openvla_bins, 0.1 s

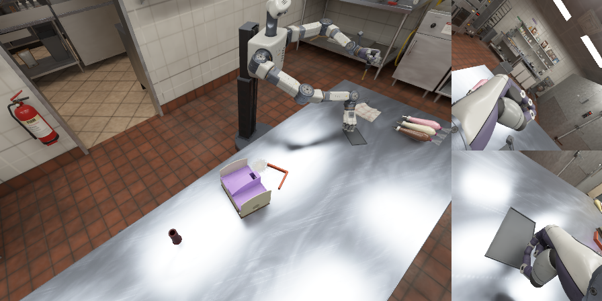R 812 -135 1458, 7 66 75, -7 75 -66, 0, tips 17 38 106, 19 52 107, 7 44 70, -10 41 62, -22 40 57. L 912 -556 1332, -25 72 -65, -96 -11 25, 0, tips 18 -31 123, 21 -40 122, 5 -34 117, -10 -39 74, -22 -38 72. Base. Camera 1075, -7 -66 -75

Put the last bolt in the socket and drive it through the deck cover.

128 127 127 128 128 128 0 128 128 128 128 128 128 128 128 128 128 128 128 128 128 128 128 128 128 128 128 128 0 128 128 128 128 128 128 128 128 128 128 128 128 128 128 128 128 128 128
